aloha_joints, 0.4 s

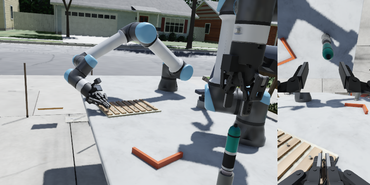R joints 12 54 66 72 35 36, 623 39 49, -60 70 -39, 76 64 0, 6. L joints -56 -3 104 100 90 -56, 429 727 279, 0 0 -100, 0 100 0, 56. Camera 846 1185 443, -31 -91 -26, -95 31 7
[-0.980, -0.061, 1.808, 1.750, 1.568, -0.982, 0.66, 0.211, 0.948, 1.144, 1.252, 0.616, 0.630, 0.07]

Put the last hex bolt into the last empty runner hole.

[-0.980, -0.061, 1.808, 1.750, 1.569, -0.981, 0.66, 0.211, 0.953, 1.147, 1.264, 0.616, 0.631, 0.00]
